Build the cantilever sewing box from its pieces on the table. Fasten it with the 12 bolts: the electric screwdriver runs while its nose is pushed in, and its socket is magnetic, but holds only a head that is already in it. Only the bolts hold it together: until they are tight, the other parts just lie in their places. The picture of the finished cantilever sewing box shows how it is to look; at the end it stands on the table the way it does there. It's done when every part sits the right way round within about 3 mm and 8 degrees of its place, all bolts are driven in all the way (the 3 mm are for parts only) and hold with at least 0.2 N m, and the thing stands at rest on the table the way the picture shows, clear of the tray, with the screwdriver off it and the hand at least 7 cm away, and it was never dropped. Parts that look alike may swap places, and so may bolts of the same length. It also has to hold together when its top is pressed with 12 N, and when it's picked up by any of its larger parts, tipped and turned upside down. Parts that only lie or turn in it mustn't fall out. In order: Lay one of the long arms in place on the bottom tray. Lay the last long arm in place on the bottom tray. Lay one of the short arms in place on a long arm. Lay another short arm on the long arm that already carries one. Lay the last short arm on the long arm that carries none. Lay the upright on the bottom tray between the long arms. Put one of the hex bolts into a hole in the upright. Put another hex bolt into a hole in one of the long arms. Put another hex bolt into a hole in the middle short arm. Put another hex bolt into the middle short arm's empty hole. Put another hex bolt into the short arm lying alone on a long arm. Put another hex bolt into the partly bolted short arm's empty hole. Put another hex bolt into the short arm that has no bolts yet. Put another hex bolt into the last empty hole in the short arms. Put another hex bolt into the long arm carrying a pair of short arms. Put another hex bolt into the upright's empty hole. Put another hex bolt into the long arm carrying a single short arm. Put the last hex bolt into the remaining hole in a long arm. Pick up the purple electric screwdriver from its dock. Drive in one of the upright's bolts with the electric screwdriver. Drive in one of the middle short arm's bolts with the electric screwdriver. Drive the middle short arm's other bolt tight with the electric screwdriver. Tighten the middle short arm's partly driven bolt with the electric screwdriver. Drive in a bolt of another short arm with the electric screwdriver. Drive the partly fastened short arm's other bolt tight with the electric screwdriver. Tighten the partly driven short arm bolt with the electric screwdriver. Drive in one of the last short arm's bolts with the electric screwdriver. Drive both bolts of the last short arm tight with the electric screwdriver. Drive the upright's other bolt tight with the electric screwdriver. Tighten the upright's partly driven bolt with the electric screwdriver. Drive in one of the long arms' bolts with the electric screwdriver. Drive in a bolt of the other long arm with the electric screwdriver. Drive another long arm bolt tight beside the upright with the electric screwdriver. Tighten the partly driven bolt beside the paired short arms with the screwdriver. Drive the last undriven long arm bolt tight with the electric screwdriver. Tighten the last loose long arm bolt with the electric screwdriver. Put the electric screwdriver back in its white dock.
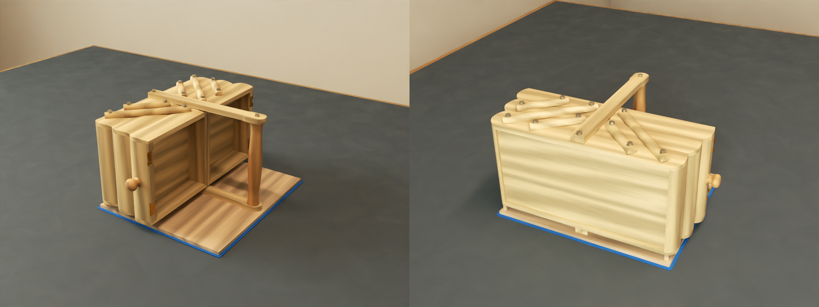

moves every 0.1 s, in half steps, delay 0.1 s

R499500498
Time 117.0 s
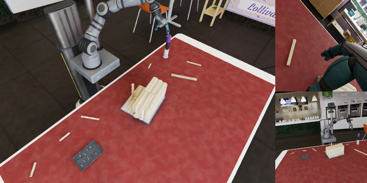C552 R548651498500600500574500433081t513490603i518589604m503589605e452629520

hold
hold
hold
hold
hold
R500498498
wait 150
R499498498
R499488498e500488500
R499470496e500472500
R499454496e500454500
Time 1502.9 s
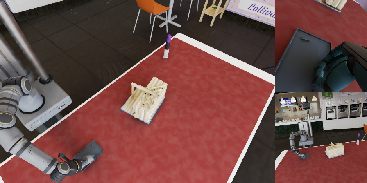C552 R440736314486597521589503546000t515533590i516545591m506536558e367653326

R500496500
R500486500
R500474500
R500470500
R500474500
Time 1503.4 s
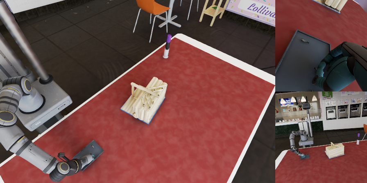C552 R440734314485597522589503546000t515533590i516545591m506536558e368651327

hold
hold
hold
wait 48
Rt501501500
hold
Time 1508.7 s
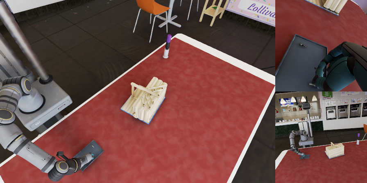C552 R440731314486597522589503546000t515533590i516545591m506536558e367649327

R500490500
R501472502
R506448508t500501499
R512428517
R524414528
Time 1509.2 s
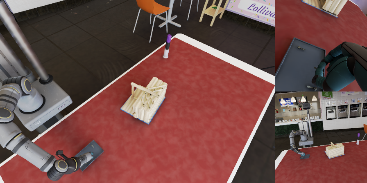C552 R441727315486597521589503546000t515533590i516545591m506536558e367646328

R537408542
R553410556
R563418564
R570426570502498500500
R569434572
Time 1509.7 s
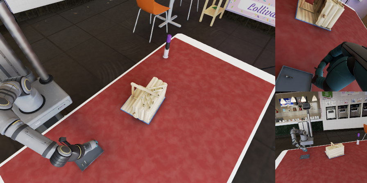C552 R450707324486597521589503546000t515533590i516545591m506536558e369635334

R567444571500498498500
R560454566497500497500
R556464560495500497500
R549470555493500494500
R546476550491500494500
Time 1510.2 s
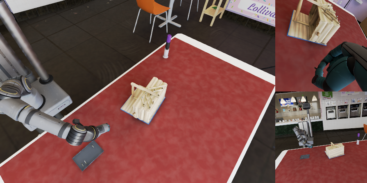C552 R464695340486597520588503547000t515533590i516545591m506536558e377631341

R542480547489500493500
R539482542489500493500
R535484541489500493500
R534484539489500493500
R534486539489500493500
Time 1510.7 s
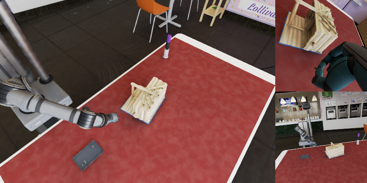C552 R474691350490599512588503547000t515533590i516545591m506536558e382628347

R532488536489500493500
R531490534489500493500
R529488532489500493500
R529490532489500493500
R528490531489500493500
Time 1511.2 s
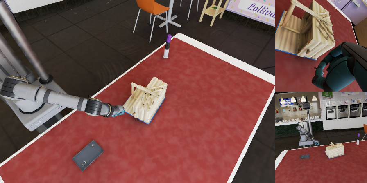C552 R482688359495600504588503547000t515534590i516545591m506536558e386626353

R527490533489500493500
R526490529489500493500
R524492528489500493500t499501500
R523494526489500493500
R522496528491500494500
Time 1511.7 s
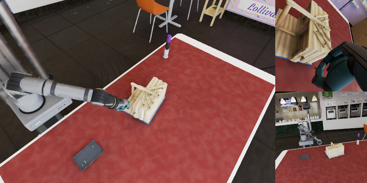C552 R489686365500600495588502547000t515534590i516545591m506536558e390625358

R522496528491500494500
R522496528491500494500
R523496524489500493500i500498499
R521496524489500493500
R521498524489500495500
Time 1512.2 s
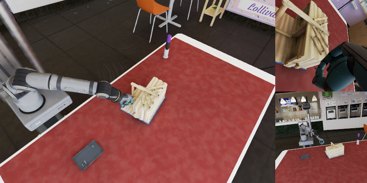C552 R494686372505599488589502546000t514534590i516545591m506536558e393625363

R521498525491500496500
R521498525491500494500
R521496525491498494500
R519496523489498493500
R520496521489500493500
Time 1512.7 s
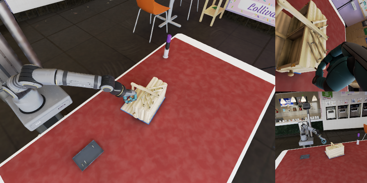C552 R499685377509598480588502547000t514534590i516544591m506536558e396626369

R520496519489500493500
R520496519491500494500
R518498519491500494500
R518500521491500496500
R518498521491500496500
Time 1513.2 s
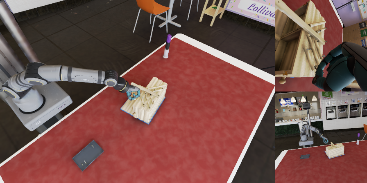C552 R504685382513595473588501547000t514534590i516544591m506536558e399627374

R518498521491500494500
R516500520491500494500
R516502520491500494500t501502499
R516500518491500494500
R515500516491500494500
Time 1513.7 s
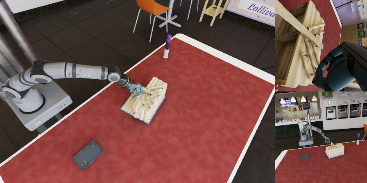C552 R508685387517593466588501547000t514534590i516544591m506536558e401629379

R512500517491500494500
R513502515489500495500
R515502516489500495500
R513502515491500496500
R512502517491500494500
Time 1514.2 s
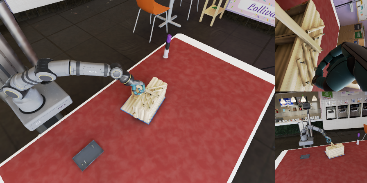C552 R512685390520589459588502547000t515534590i516544591m506536558e403632384

R513504515491500494500
R515504516491500494500
R515504516491500494500
R513504515491500494500
R513504513491500494500
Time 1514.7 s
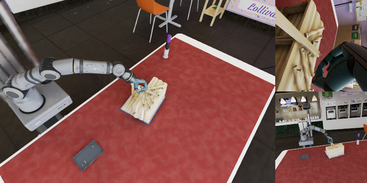C552 R516686394524585453588501547000t515534590i516544591m506536558e405635389

R513504513491500494500
R513506513491500496500
R511506513491500496500
R511508513491500496500
R509508512491500494500
